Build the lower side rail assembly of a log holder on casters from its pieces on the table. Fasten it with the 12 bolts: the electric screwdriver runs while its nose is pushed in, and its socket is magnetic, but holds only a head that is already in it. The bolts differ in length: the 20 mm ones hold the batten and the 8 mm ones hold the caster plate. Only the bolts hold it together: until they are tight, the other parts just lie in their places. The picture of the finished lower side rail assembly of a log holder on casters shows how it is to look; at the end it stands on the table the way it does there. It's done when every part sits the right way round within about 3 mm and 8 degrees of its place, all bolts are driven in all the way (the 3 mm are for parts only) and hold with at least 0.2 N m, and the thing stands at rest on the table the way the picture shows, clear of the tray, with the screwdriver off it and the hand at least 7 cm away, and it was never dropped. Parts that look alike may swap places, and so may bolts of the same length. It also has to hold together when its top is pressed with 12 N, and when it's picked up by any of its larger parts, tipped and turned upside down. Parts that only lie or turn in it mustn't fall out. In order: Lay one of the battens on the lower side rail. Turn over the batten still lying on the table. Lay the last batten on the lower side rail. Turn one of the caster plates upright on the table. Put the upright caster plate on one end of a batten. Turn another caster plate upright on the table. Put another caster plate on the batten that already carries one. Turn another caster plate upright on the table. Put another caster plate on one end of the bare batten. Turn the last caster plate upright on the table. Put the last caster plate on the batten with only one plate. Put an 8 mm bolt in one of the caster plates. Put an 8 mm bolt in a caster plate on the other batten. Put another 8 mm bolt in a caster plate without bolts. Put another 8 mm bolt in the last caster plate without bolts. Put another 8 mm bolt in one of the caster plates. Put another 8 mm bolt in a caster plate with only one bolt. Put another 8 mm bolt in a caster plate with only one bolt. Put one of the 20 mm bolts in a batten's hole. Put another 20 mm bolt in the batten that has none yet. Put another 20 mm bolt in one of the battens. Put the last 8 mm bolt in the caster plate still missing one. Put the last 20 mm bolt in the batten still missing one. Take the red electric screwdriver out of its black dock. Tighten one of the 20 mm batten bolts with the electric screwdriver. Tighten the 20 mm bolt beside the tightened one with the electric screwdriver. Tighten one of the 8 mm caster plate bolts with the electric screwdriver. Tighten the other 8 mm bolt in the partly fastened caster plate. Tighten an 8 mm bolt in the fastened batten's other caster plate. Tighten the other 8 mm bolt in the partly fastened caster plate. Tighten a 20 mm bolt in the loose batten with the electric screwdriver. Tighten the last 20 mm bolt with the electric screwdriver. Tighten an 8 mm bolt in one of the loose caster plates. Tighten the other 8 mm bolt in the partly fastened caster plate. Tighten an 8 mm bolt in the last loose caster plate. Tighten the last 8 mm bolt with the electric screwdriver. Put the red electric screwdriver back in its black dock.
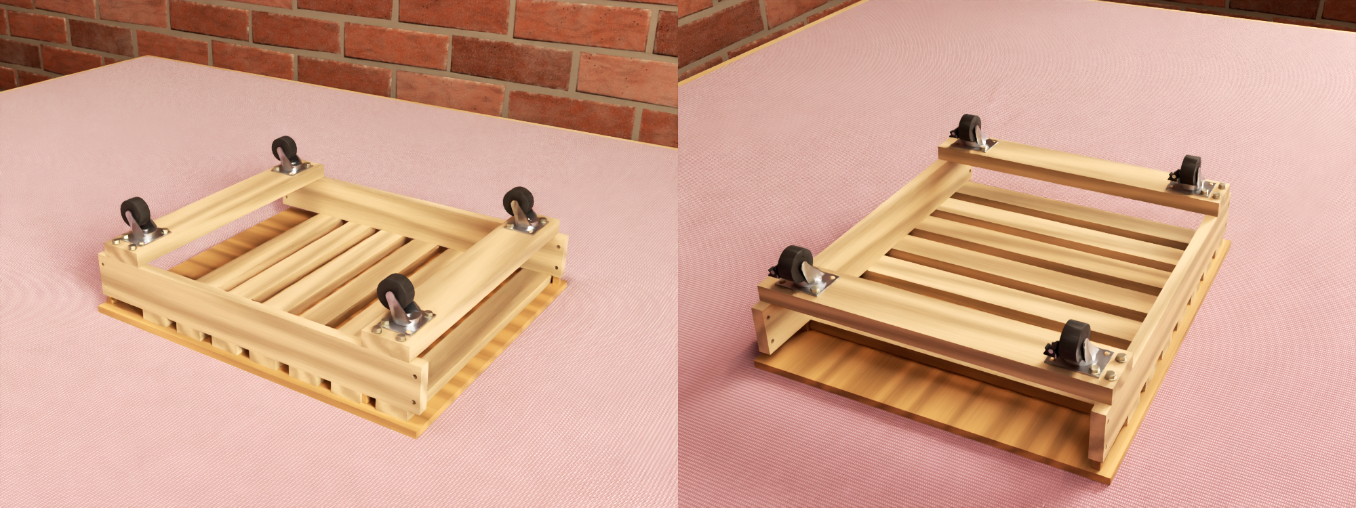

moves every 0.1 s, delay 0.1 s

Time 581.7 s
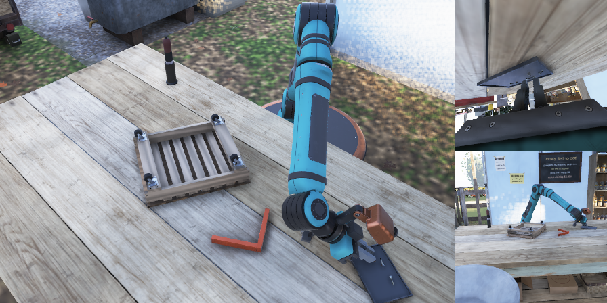C543 R589715386576564491512500599011

R500504501
R500504502
R500503502
R500502501
R500501501
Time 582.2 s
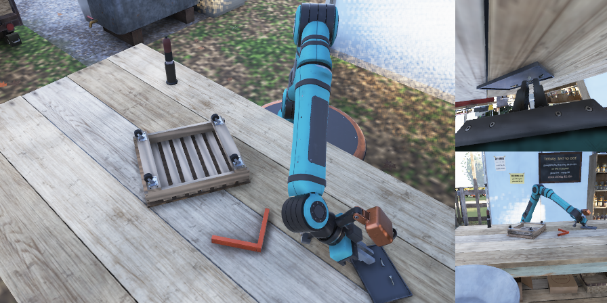C543 R589718386576564491512500599011

R500500501
R500500501
hold
hold
hold
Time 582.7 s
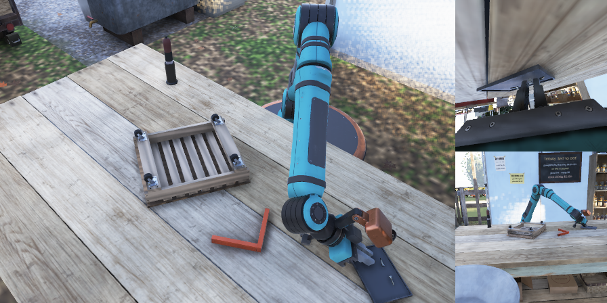C543 R589718386576564491512500599011

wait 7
R500499501500500500497
hold
R500499501500500500497
hold
hold
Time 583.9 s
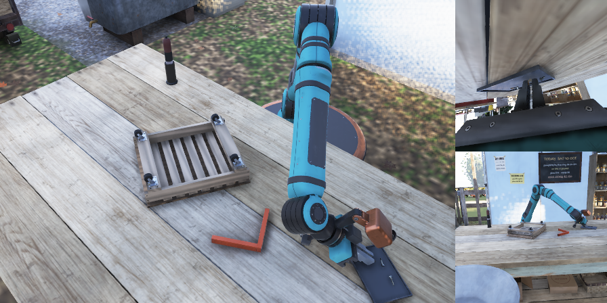C543 R589719386576564491512500599006

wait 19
R500497502
R500494502
R497490502501501501500
R493486503502502502500
R484482506504504505500
R473477510506506508500
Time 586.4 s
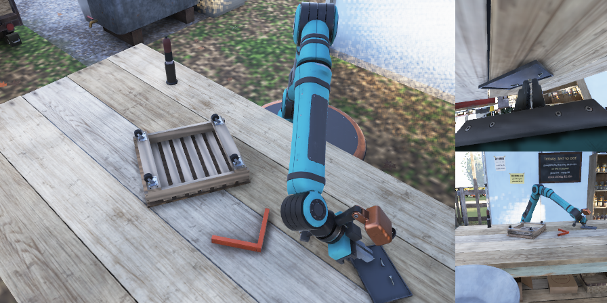C543 R587715386574566491514498599006

R461475513508508511500
R451475516509509512500
R445480517510510513500
R441483518511510513500
R441488518511510514500
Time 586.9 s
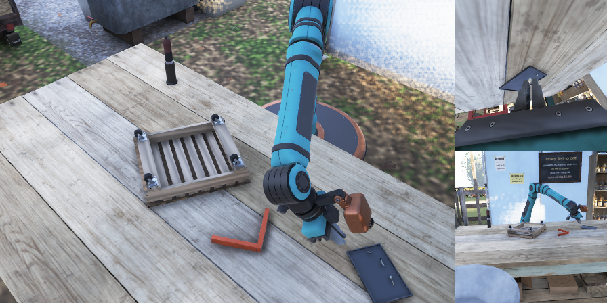C543 R565705393560580492529487595006

R441491518511510514500
R441493519511510514500
R440494519511510514500
R440495519511510514500
R440495519511510514500
